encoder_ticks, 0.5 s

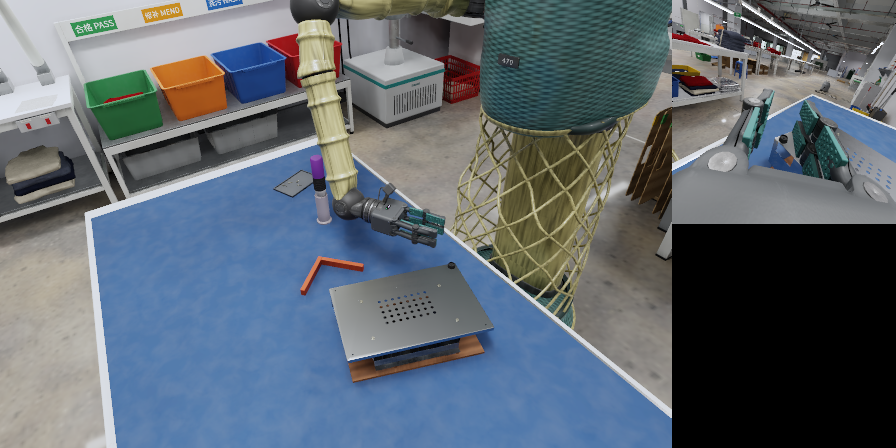R joints 100 8 23 97 61 -69 17, 582 125 169, -38 92 -4, 93 38 -3, 37. Torso joints 767. Base. Camera 1188 669 831, -42 -67 -61, -80 59 -9
3190,2133,2307,3150,2739,1268,2239,37,767,0,0,2048

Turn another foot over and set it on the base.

3325,2221,2199,3350,2822,1410,2260,37,768,0,0,2048
